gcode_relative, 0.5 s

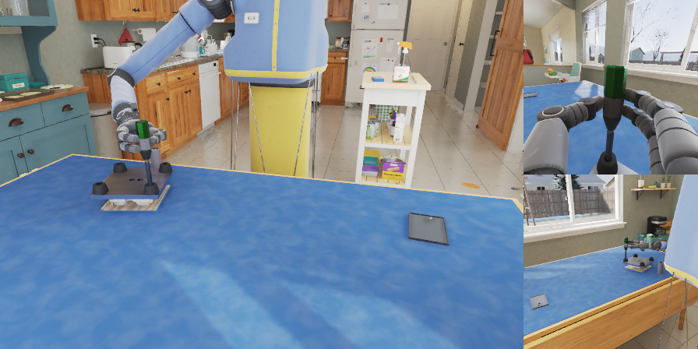R 850 -139 214, 70 72 1, 72 -70 0, 25, tips 0 -21 173, 15 28 179, -15 27 179. Base. Camera 1710 476 522, -88 -28 -38, -30 95 0

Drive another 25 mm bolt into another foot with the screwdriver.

G91 G1 X1.0 Y1.0 Z-0.1 A0.0 B0.0 C0.0 S10.5
M100 (thumb) 0.0 -1.6 1.5
